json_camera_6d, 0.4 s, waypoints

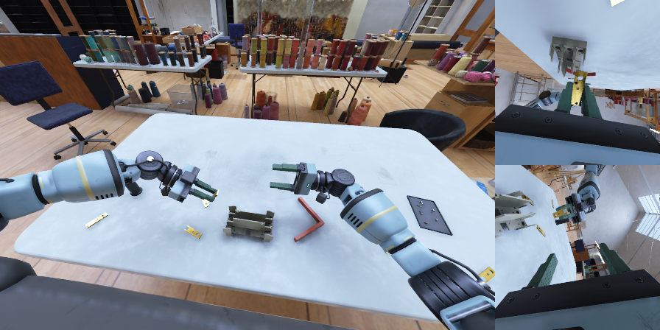R 91 39 555, -99 -9 9, 0 -71 -70, 80. L -119 100 553, 83 47 31, 19 -75 63, 18. Base. Head 7 45. Camera 595, 0 -71 -70
{"right": {"position": [0.091, 0.039, 0.555], "rotation": [-0.130, 0.698, -0.704, 0.002, -0.710, -0.704], "gripper": 0.080}, "left": {"position": [-0.119, 0.100, 0.553], "rotation": [-0.529, 0.464, 0.710, 0.194, -0.749, 0.634], "gripper": 0.018}, "base": [0.000, 0.000, 0.000], "head": [0.129, 0.781]}

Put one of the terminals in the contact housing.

{"right": {"position": [0.092, 0.040, 0.555], "rotation": [-0.129, 0.698, -0.704, 0.003, -0.710, -0.704], "gripper": 0.080}, "left": {"position": [-0.012, 0.049, 0.560], "rotation": [-0.155, 0.669, 0.727, 0.138, -0.714, 0.687], "gripper": 0.009}, "base": [0.000, 0.000, 0.000], "head": [0.129, 0.781]}
